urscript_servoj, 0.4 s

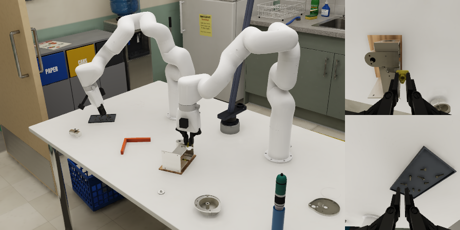R joints 0 20 -38 123 9 57 -34, 387 -592 68, -26 10 -96, -18 -98 -5, 8. L joints 43 -4 -6 138 0 45 -121, 384 83 130, 0 0 -100, -36 93 0, 14. Camera 1446 1161 953, -61 -67 -42, -73 69 -5
servoj([-0.0014, 0.3476, -0.6594, 2.1528, 0.1487, 0.9899, -0.5902]) # right
rq_move(232) # right
servoj([0.7535, -0.0635, -0.1042, 2.4166, -0.0009, 0.7881, -2.1196]) # left
rq_move(215) # left

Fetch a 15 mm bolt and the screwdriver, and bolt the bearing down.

servoj([-0.0174, 0.3884, -0.6545, 2.1654, 0.1314, 0.9006, -0.6312]) # right
rq_move(229) # right
servoj([0.7534, -0.0631, -0.1044, 2.4157, -0.0002, 0.7893, -2.1198]) # left
rq_move(254) # left
